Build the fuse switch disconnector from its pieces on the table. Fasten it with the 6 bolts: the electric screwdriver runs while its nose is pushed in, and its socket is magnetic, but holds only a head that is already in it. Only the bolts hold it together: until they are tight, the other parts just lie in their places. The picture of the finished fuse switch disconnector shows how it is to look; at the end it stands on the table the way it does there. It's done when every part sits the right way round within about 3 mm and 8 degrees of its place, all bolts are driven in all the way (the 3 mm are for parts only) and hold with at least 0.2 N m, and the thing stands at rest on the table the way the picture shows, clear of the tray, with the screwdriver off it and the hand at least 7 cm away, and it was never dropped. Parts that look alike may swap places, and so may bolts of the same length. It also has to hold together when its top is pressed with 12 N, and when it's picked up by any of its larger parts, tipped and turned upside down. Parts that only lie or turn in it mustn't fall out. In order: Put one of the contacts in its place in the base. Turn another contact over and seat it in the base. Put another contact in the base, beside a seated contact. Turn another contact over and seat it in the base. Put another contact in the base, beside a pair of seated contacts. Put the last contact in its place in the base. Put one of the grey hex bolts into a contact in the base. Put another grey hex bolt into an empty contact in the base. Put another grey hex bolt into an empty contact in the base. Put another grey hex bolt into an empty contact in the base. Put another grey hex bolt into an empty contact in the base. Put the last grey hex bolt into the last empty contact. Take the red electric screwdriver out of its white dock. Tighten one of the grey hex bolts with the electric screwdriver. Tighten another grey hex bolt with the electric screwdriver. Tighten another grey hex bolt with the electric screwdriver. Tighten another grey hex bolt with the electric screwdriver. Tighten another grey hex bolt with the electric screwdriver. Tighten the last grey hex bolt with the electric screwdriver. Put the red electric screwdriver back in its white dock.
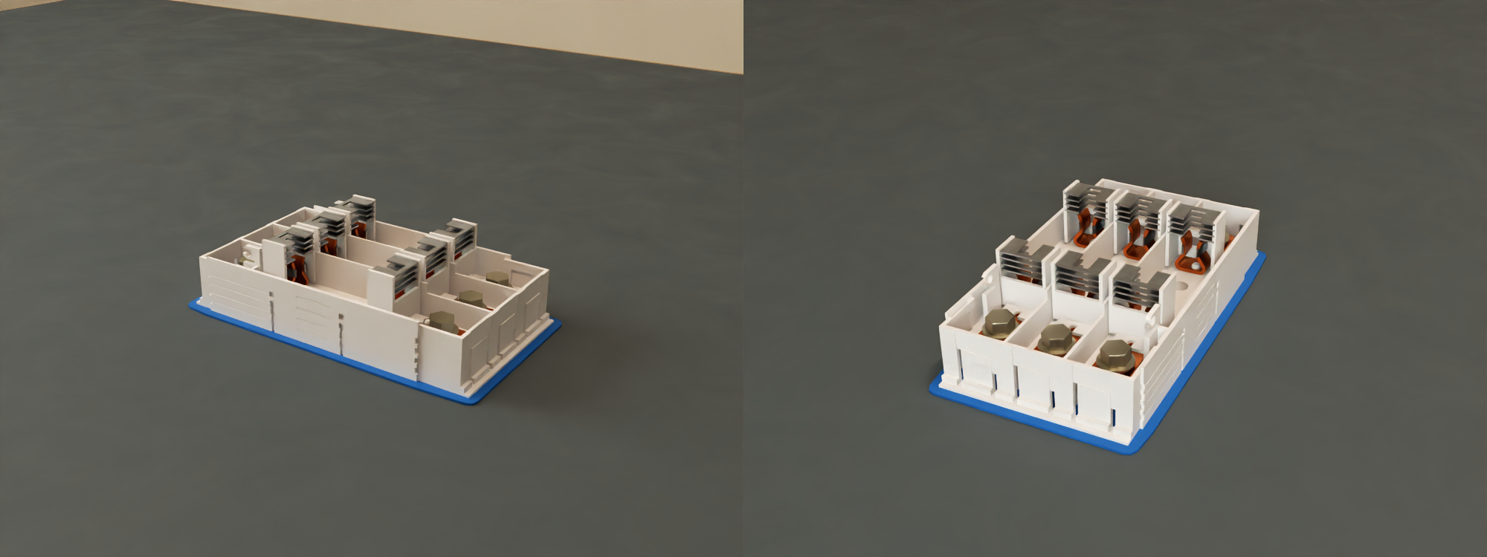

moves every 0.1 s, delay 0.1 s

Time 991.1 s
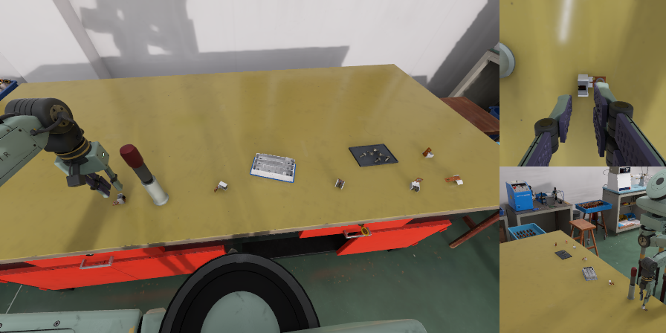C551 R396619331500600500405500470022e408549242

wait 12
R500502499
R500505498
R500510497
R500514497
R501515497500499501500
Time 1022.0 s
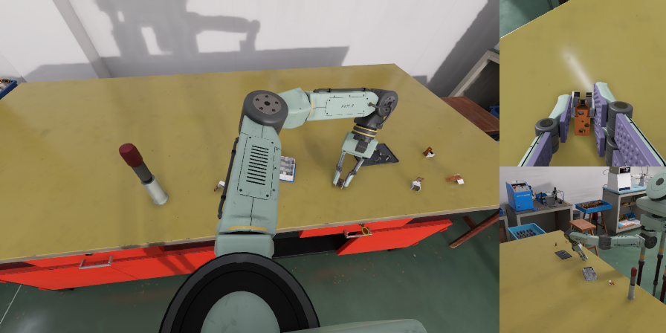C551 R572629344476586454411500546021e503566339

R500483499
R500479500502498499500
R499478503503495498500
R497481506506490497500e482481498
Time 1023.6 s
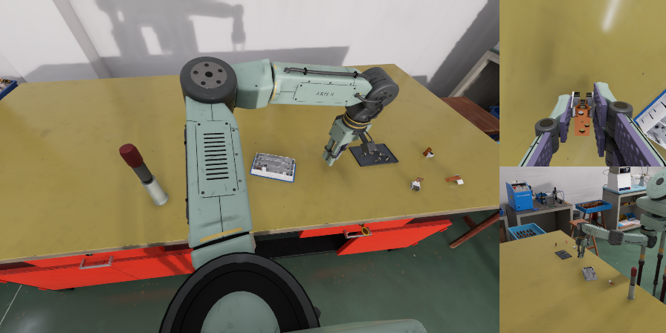C551 R564618360493599513411500454021e481548334

R498515506507488505500
R499518504504493503500
R500518502
R500515500
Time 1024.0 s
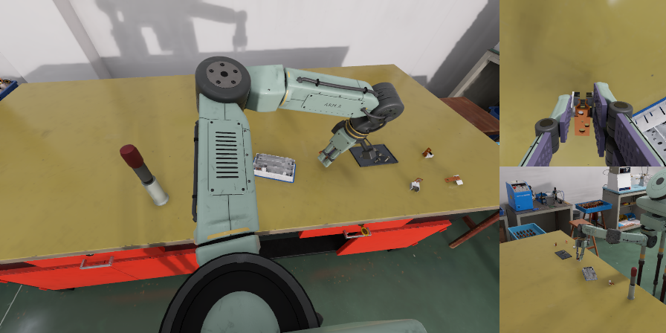C551 R563625362485597521419500442021e485549335

R500512500
R500507499
hold
R500500500
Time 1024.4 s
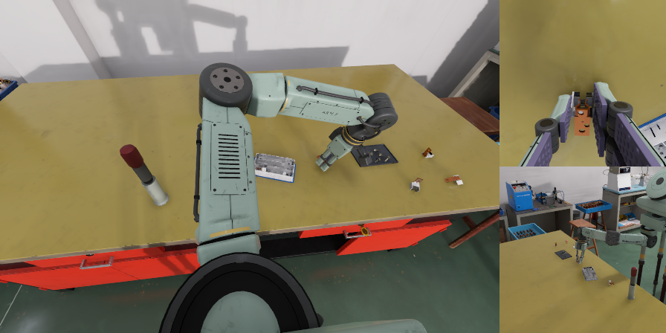C551 R563629362485597521419500442021e485551336

hold
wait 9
R500501500501500499500
R500503500
R499504500500500498500
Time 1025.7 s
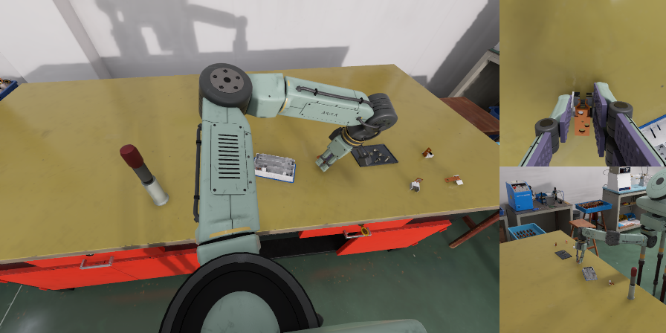C551 R563629362486597522419501442021e484552336

R499504500
R499503500500500499500
R500503500e501498499
R500503500
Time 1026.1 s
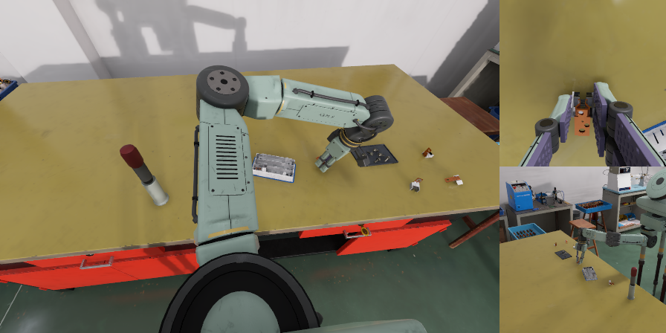C551 R563631362487597522419502442021e483552336

R500500500
hold
hold
hold
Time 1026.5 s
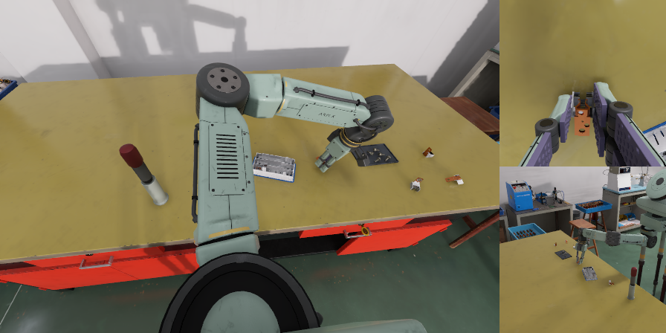C551 R563630362487597522419502442021e483551336

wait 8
R500500500500500500515
R500500500500500500510
hold
hold
R500499500
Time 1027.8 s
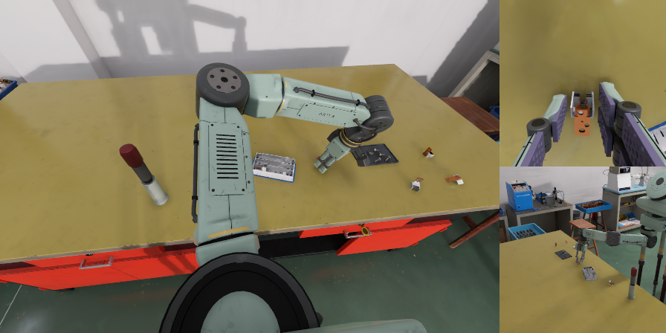C551 R563630362487597522419502442031e483551336

R500495500
R500490500
R500484500
R500481501499500499500
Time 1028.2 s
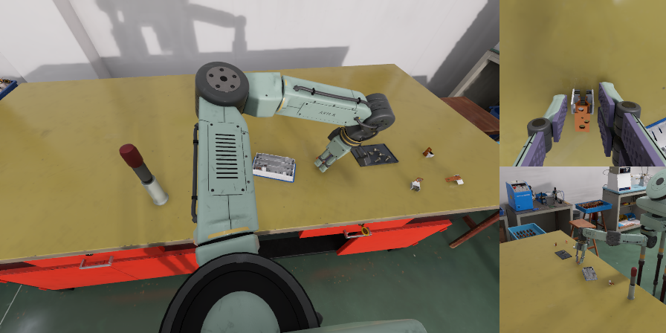C551 R563627362487597522419503442031e483550335

R500480501496500497500
R499483501492500494500
R498488501487500492500
R498493502484500489500
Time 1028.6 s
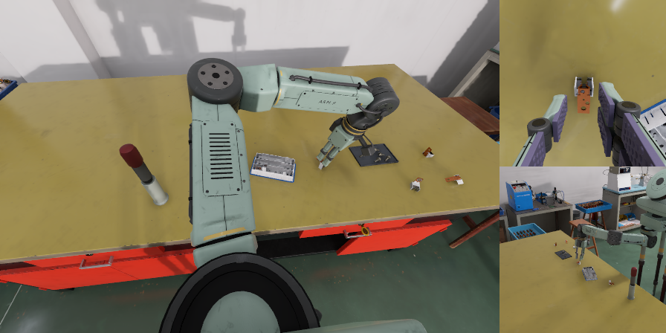C551 R563620362493599514419503442031e478550335

R498497503483500487500
R498499503482500486500
R497500503481500486500e486527502
R498501504480501486500
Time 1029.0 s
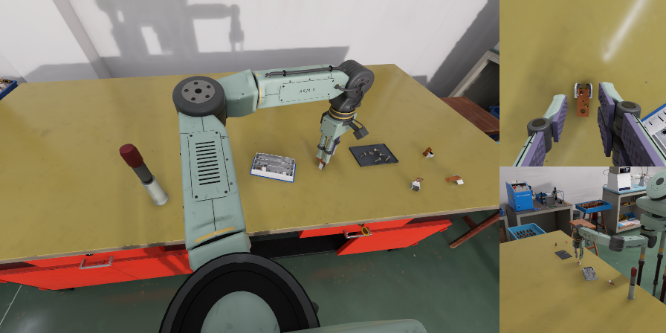C551 R562618363508599493419502441031e472558335

R498501504480501486500
R498501503480500486500
R498501503481500487500
R498501503481500486500
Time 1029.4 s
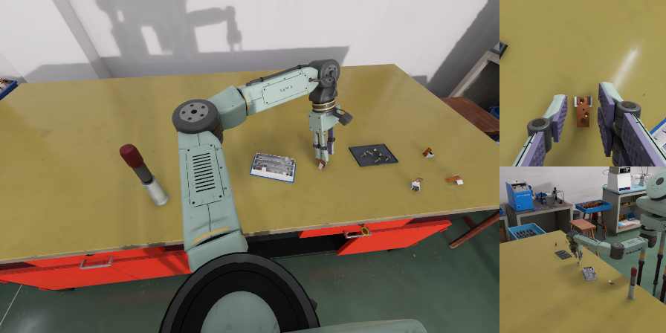C551 R561619365529588462419501441031e469574336

R498502502481501486500e505527501
R498502502481501486500
R499502502481500487500
R499504502480500486500
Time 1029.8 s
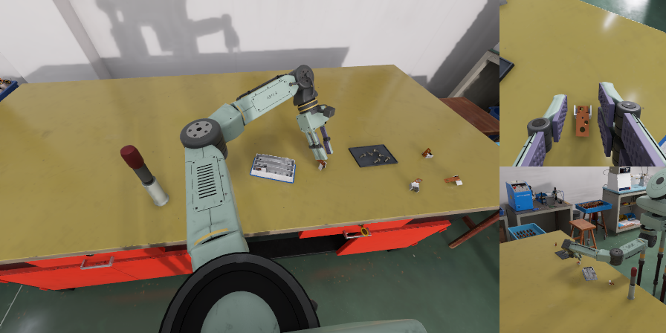C551 R560620366542571443419501441031e471583336

R499503502480500486500
R499503501482501487500
R500502501484501489500
R500502501487501491500
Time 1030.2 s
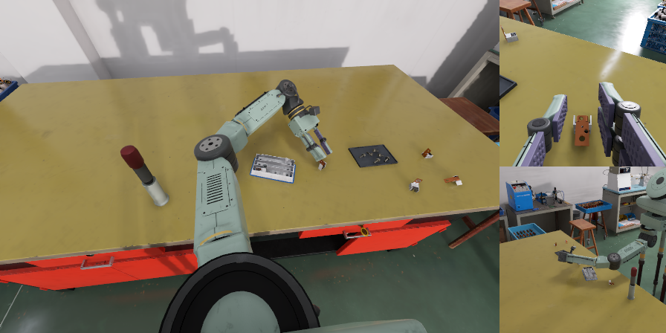C551 R559621366553543427419500441031e477595336

R500501500491500493500
R499501500494500496500
R499500500
hold
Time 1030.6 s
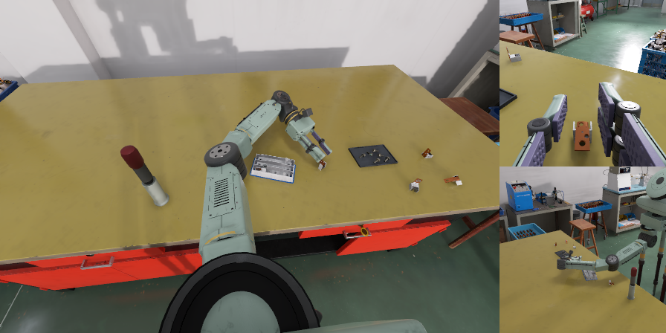C551 R559622367556527422419500442031e482600336

hold
hold
hold
hold
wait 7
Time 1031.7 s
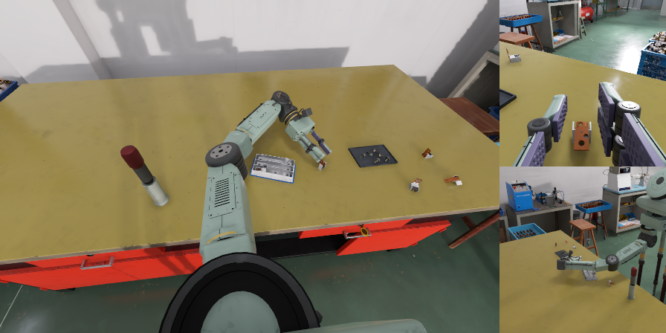C551 R559622367556526421419500442031e482600336

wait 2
R500501500
R501503500
R501507499
R501511499500501500500
R501513500
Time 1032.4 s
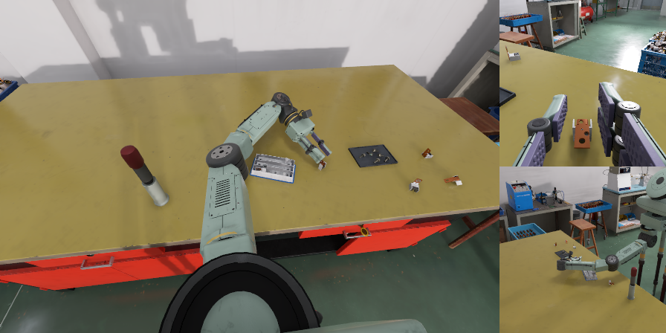C551 R559624367556526421418500442031e483601335

R501514500
R500515500e502503500
R500513500
R500509500
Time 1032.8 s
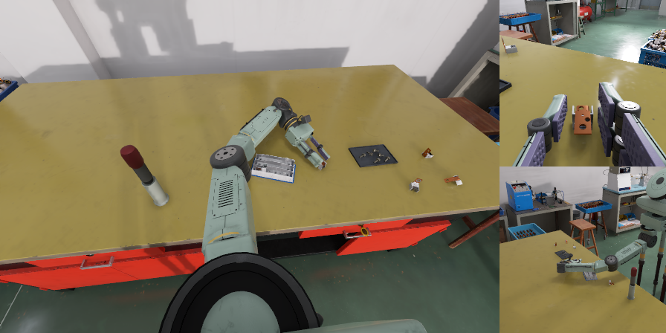C551 R560629367555526421418500443031e484602335

R500506499
R500504499
hold
R500501500500500500480
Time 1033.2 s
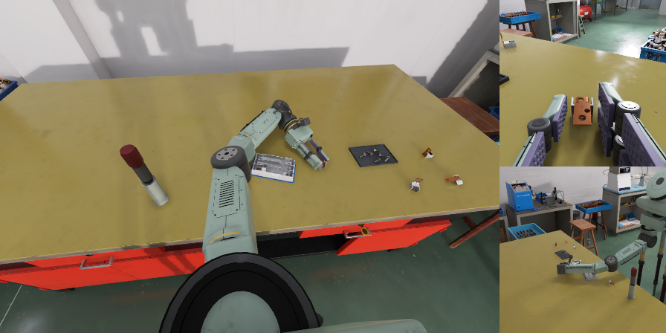C551 R560631366555526421418500443031e485603335

R500500500
hold
hold
hold
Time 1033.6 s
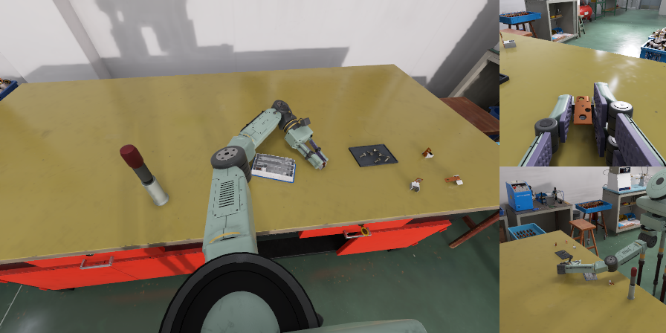C551 R560631366555526421418500443021e485603335

hold
hold
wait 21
R500499500
R500496500
